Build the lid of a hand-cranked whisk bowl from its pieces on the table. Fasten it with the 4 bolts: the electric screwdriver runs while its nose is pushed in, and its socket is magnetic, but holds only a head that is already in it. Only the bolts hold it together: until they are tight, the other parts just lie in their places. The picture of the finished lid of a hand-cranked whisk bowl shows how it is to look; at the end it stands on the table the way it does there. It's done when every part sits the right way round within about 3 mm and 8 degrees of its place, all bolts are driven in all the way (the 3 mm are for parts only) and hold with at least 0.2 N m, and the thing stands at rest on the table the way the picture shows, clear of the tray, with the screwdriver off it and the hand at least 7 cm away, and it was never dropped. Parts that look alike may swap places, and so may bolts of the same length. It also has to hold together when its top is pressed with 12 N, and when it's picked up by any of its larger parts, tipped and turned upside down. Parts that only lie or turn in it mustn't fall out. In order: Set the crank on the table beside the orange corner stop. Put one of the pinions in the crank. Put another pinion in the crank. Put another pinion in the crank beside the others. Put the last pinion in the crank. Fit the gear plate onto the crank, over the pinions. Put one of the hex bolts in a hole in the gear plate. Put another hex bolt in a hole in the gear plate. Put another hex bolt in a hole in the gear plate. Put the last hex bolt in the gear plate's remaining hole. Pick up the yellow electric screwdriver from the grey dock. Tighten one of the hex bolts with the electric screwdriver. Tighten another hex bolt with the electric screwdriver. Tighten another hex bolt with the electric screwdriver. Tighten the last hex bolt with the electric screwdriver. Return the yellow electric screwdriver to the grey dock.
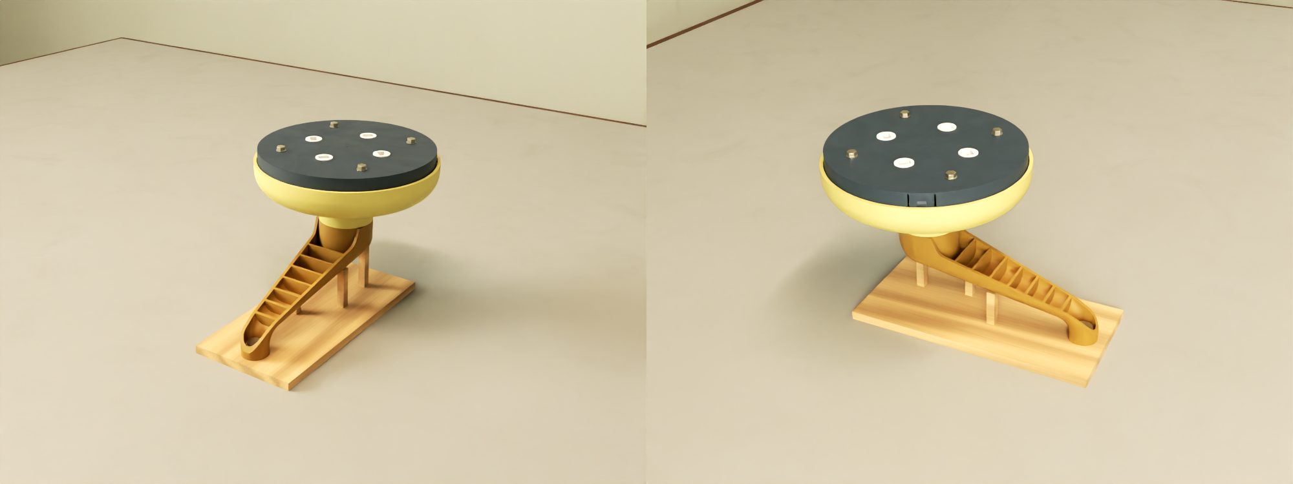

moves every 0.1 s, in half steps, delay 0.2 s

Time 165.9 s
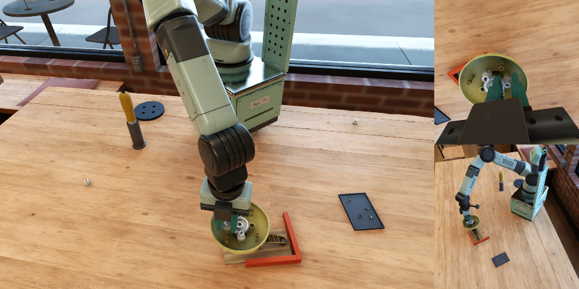C542 R501635334499600501402499519019e476524390

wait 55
R500496500
R500492500
R503484503
R505480506
R505484506500498500500e484498507
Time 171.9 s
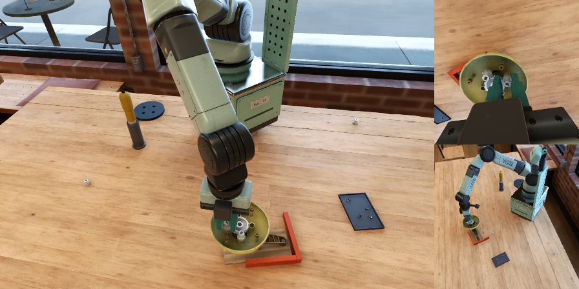C542 R501634334499600501402499519019e475524391

R502494504e460520505
Re449536503
Re448542501
Re448546501
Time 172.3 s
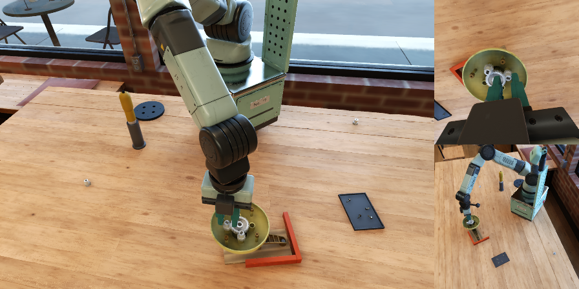C542 R502631335499600501402499518019e472524392

Re451552502
R504496505500500500505e460542505
R513484520500496500500
R531474539500492500500e495480513
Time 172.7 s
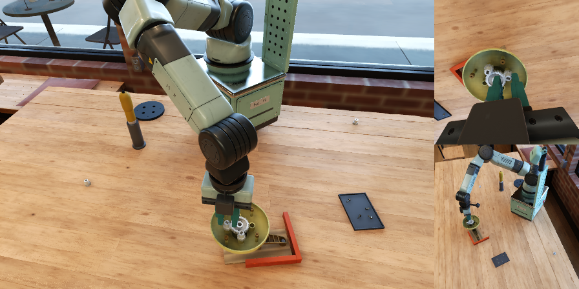C542 R502631335499600501402499518019e462533393

R546476554500490500500
R558484566500488500500
R569494570500484500500e521472502
R579502570500482500500
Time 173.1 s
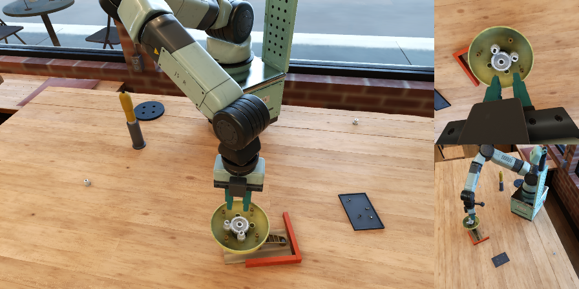C542 R509627343499600500401499512024e459531395

R590510565502484499500
R594514559502484499500e551498473
R595514556500484500500
R595514556500484500500e561506470
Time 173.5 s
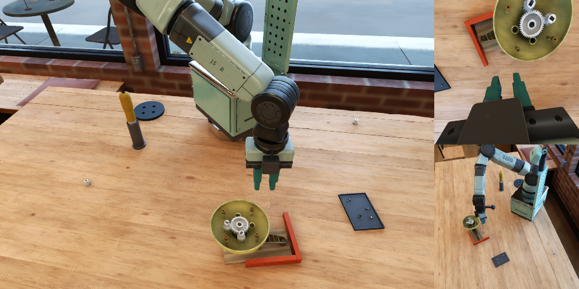C542 R524627355499600500400499502024e466526394

R597514560502484499500
R593516561502484499500
R588516564500484500500e573508476
R588516570499484498500
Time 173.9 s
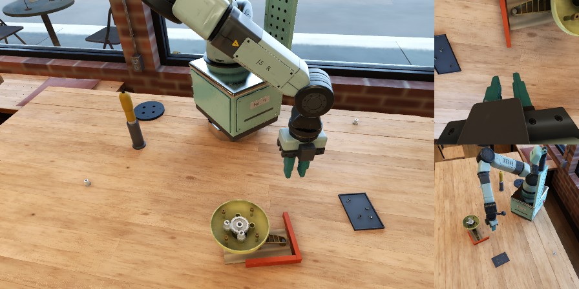C542 R546631369499600500401499489024e479527387

R586516575499484498500
R582516575500484500500e580514484
R576514578500484500500
R575512580500484500500
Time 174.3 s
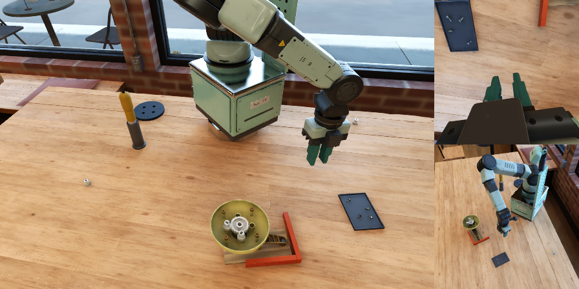C542 R562634381499600499402499479024e496528383

R575514585502484499500e589516497
R571516584502484499500
R567514591499482498500e590520506
R565512596499482498500
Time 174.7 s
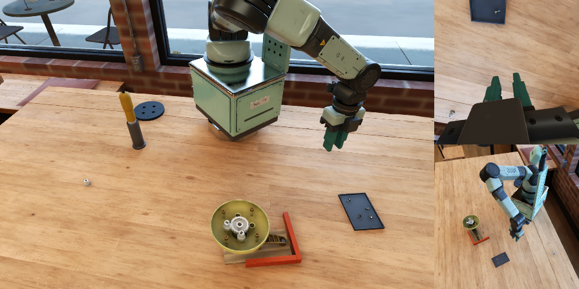C542 R579637399499600500406499467024e514532381

R563512597502484499500
R558514590502484499500
R543512573500486500500e570520519
R533508555500490500500
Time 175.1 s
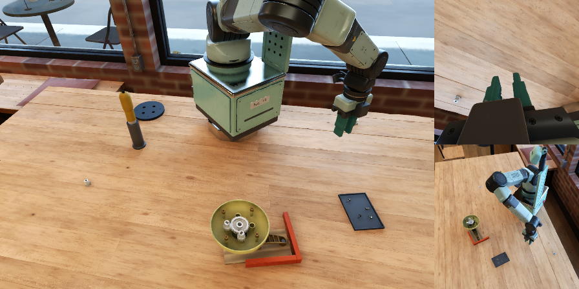C542 R593640419499600500410499456024e533535384

R528506547500492500500
R528506547500492500500
R531506545499492498500
R533506544501492497500
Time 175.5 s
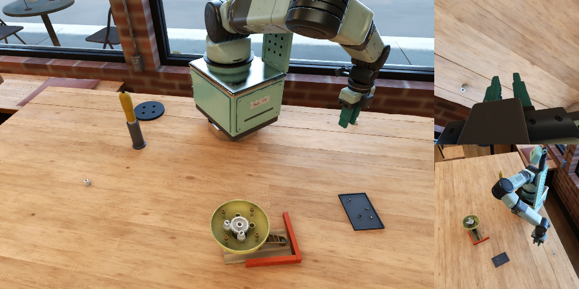C542 R600642430499600499414499449024e546539388

R535508544502492499500e542520521
R536508545500492500500
R537506543500492500500
R535504539500492500500
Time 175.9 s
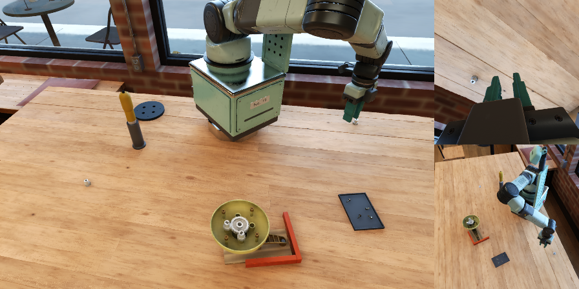C542 R606643438500600500417500445024e555541392

R536506541500492500500e537520525
R532510538500492500500
R530512533500492500500
R527514527500494500500
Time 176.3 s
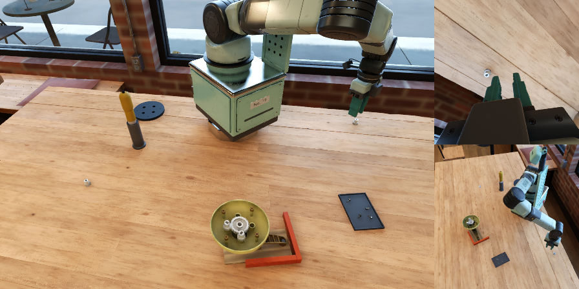C542 R614644448499600499421499439024e564544398

R526514523499494498500
R525514522
R524518520502496499500
R518522516502496499500
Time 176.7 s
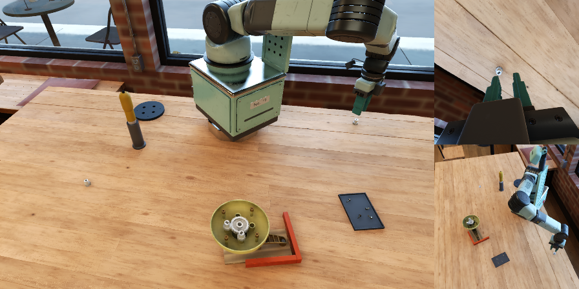C542 R620647453500600499423499436024e570548403

R509520509
R503514503
hold
R500502500
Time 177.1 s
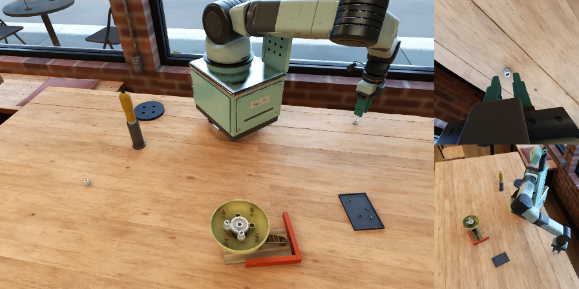C542 R623651456500600500425500434024e574552406

hold
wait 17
R500506500
R500512500
R500520500e504520498
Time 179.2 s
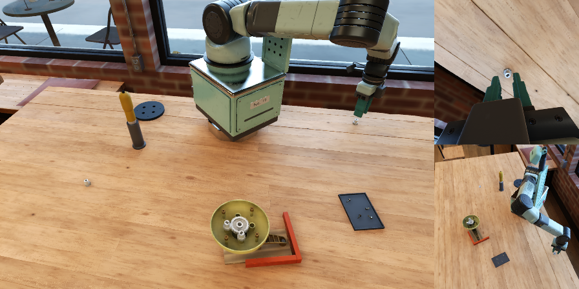C542 R623652456500600500425500434024e574552406

R500528500
R500530500
R499526498
R500518500
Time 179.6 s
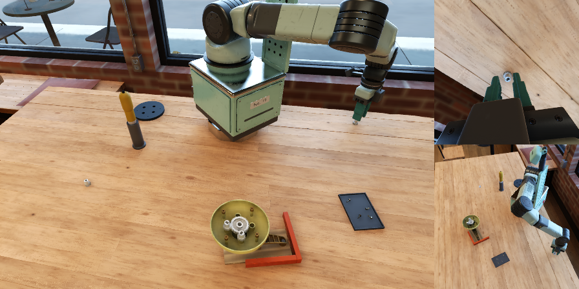C542 R623657456500600500425500434024e575556406

R500512500
R500506500
hold
hold
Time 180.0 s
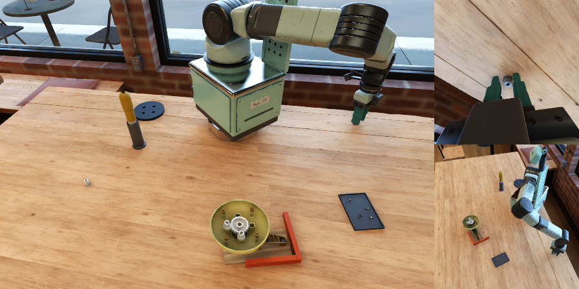C542 R623660456500600500425500434024e576558406

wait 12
R500500500500500500497
R500500500500500500496
R500500500500500500508
R500500500500500500497
hold
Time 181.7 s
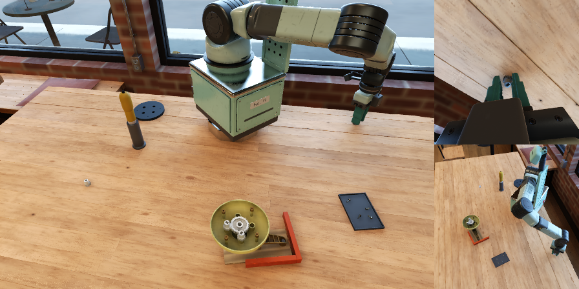C542 R623660456500600500425500434020e576558406

hold
R500500500500500500497
hold
R500500500500500500497
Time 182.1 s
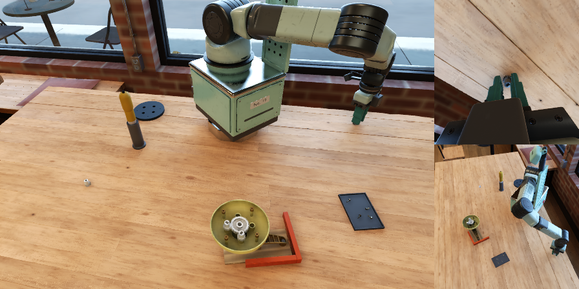C542 R623660456500600500425500434014e576558406

hold
R500500500500500500497
hold
hold
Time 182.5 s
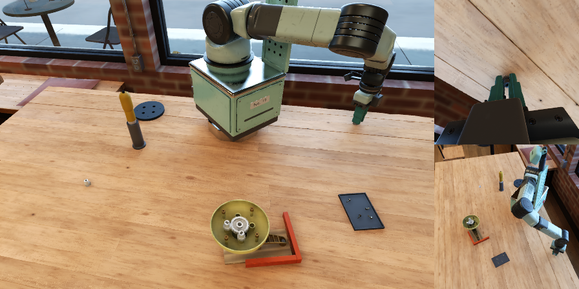C542 R623660456500600500425500434011e576558406

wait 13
R500498500
R500492500
R498486496
R496480486
R490476472
R480472454500502500500
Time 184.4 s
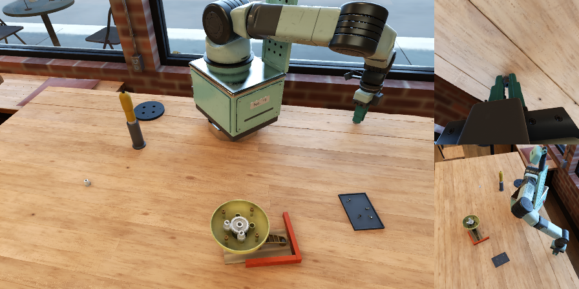C542 R623659456500600500425500434011e575557406

R470474439500504500500e453476458
R466476423500506500500
R461478412501506502500
R456480406501506502500e427476449
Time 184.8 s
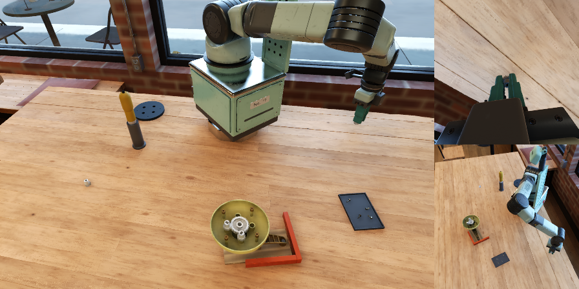C542 R619653447501600500424500435011e569552400

R454478402500506500500
R452476403498506501500
R449474400498506501500e415474461
R442474405500506500500
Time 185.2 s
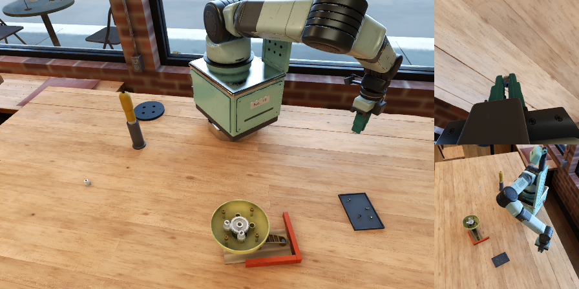C542 R610649428500600500421500438011e553547389

R438474410500506500500
R435474413501506502500e411474478
R434474416501508502500
R432474412e408480486
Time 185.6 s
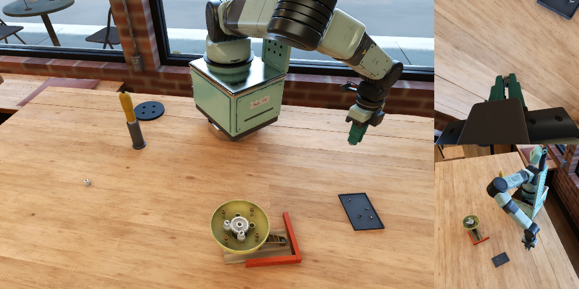C542 R598643409500600500419500442011e535541382

R432474417498506501500
R429476420498506501500e412482495
R424474422500506500500
R420472424500506500500
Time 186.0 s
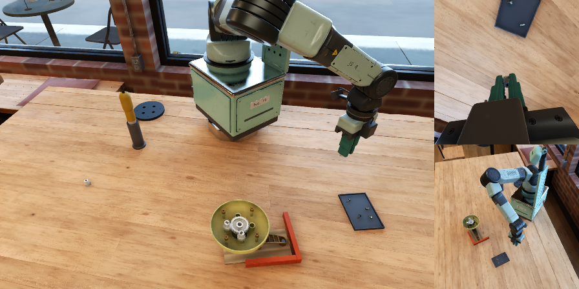C542 R584638391500600500416500446011e516536380

R419470427500506500500e415480512
R418472429500506500500
R414474431500506500500e420490516
R413474434498506501500
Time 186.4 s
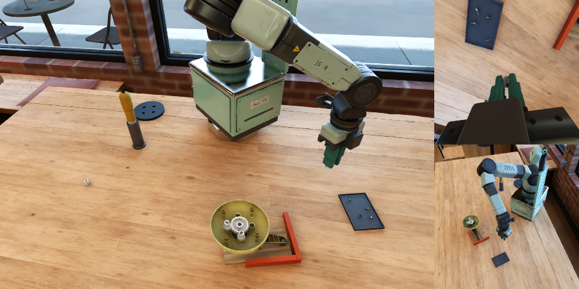C542 R570633378500600500414500449011e498532381

R410474437501508502500
R411476443501506502500e432494524
R407480445500506500500
R403486449500506500500
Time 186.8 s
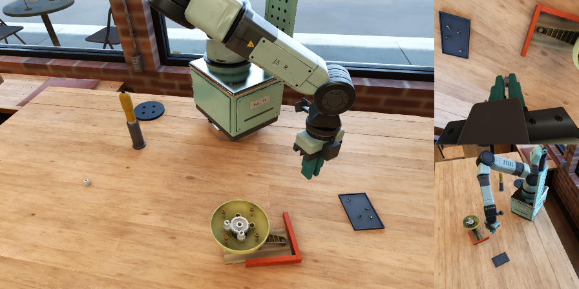C542 R550627362500600500412500453011e482529385

R398492449500506500500e435504527
R397500452500506500500
R402508456498506501500
R416514465498506501500e457518517
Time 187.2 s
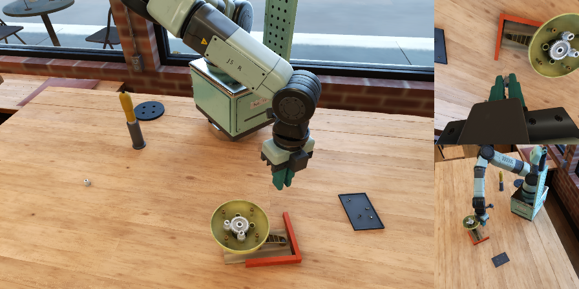C542 R533624353500600500410500456011e469529391

R430518472
R451518478501504502500
R468518483
R487514490
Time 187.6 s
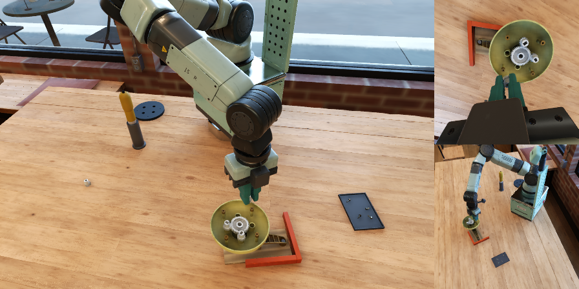C542 R512626344500600500408500460011e459532395

R497510497
hold
R500502500
hold
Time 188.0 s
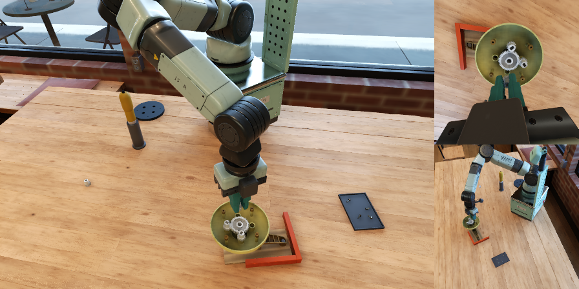C542 R508629342499600500408500461011e458534395

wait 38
R500504500
R501508502
R501512502
R500512500
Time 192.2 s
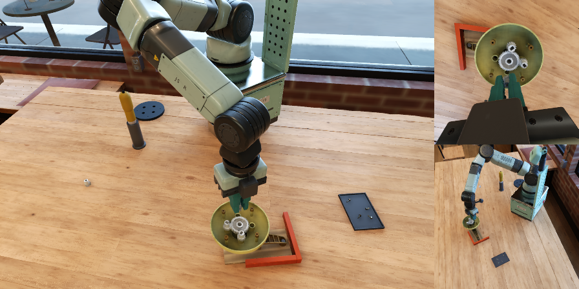C542 R508629342499600500408499461011e458534394

R500514500
R500512500
R500512500
R500510500
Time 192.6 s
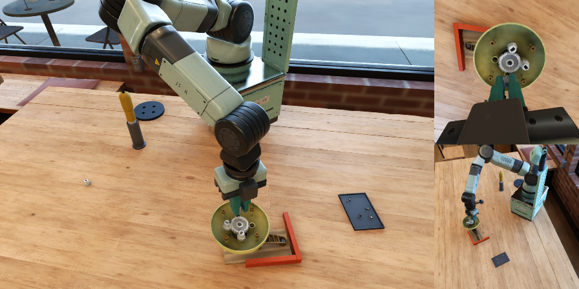C542 R508632342499600500408500461011e458536394

R500508500
R500504500
R500502500
hold
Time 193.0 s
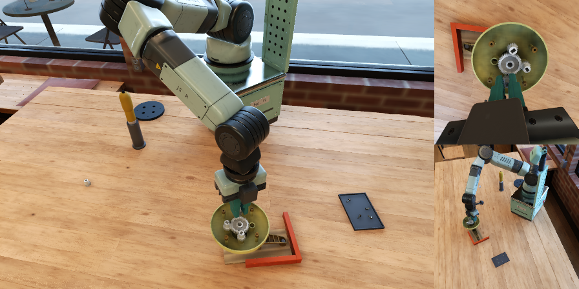C542 R508634342499600500408499461011e458537393

hold
hold
Re552438499
hold
hold
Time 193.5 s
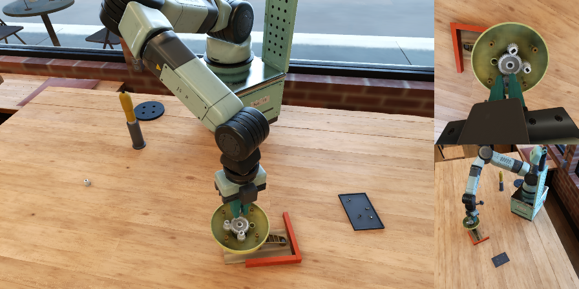C542 R508635342500600501408500461011e458537393

R498502501
hold
hold
hold
hold
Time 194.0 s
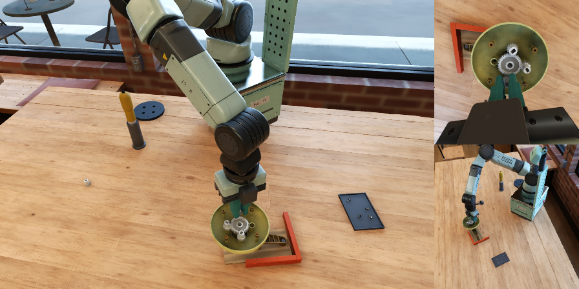C542 R508634342499600500408499461011e465529393

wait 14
R501500497502500499500
hold
R501500497502500499500
R499500498502500499500
R499500498504500498500
R499502498502500499500
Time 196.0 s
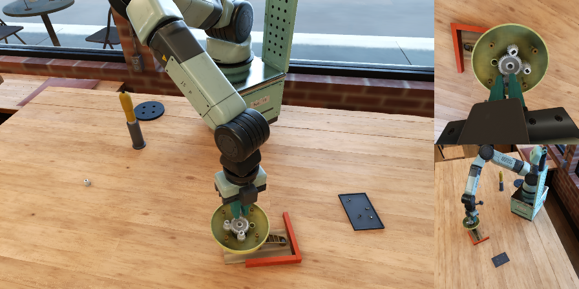C542 R508634342500600501408500461011e465530392

hold
R502502499
R502502499
hold
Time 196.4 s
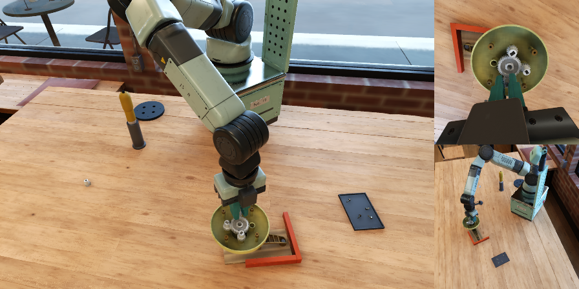C542 R508635341500600503408501461011e464531392

R500504500
hold
hold
R500502500
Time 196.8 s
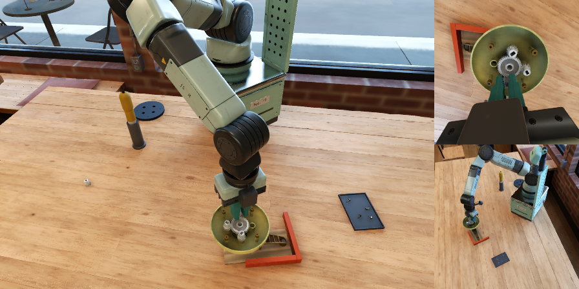C542 R508635341500600503408501461011e465531392

hold
R500500500
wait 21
R500500500500500500508
hold
hold
hold
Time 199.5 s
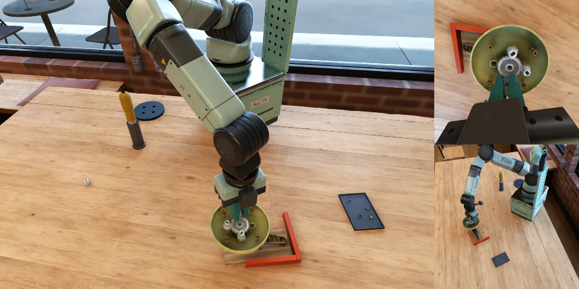C542 R508635341500600503408501461016e465531392

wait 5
Re522480499
hold
hold
hold
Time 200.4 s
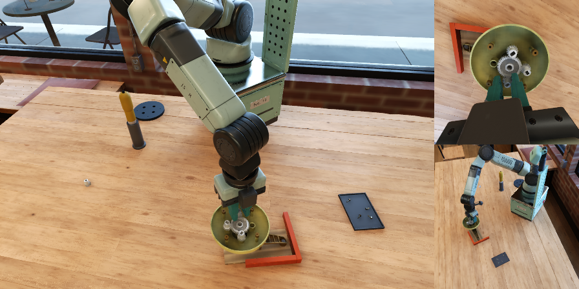C542 R508635341500600503408501461019e466530392

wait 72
R500498500
R500494500
R498490501
R496484500
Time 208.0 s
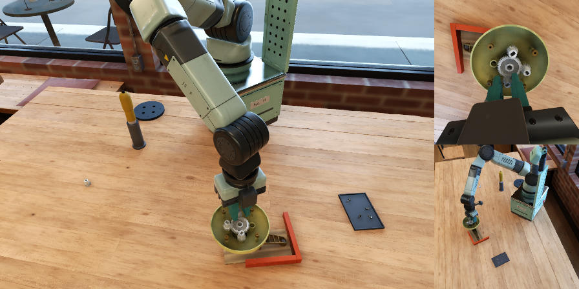C542 R508635341500600503408501461019e467529392

R487478501500502500505
R471472504500506500500
R452474506500510500500
R432478509500514500500
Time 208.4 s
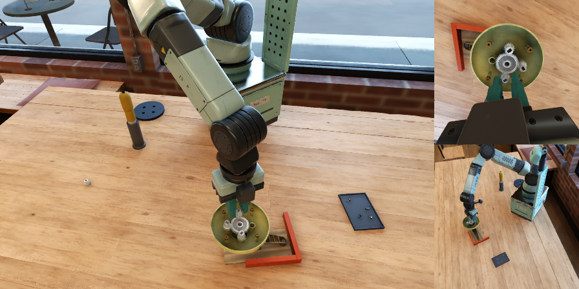C542 R507631342500600503407501462019e467527393

R418484513500516500500
R400492516500520500500
R393500520500520500500
R392506522500522500500
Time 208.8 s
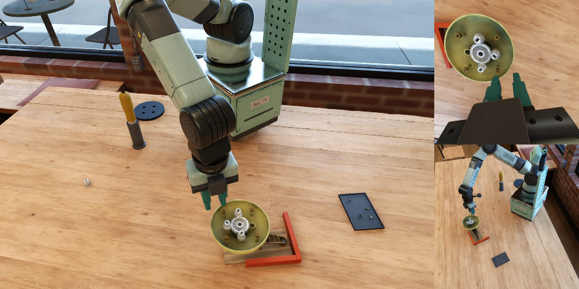C542 R492627344501600502404501472024e460522400

R394510523498522501500
R396514527499520503500
R396516531501520502500
R398516532500520500500
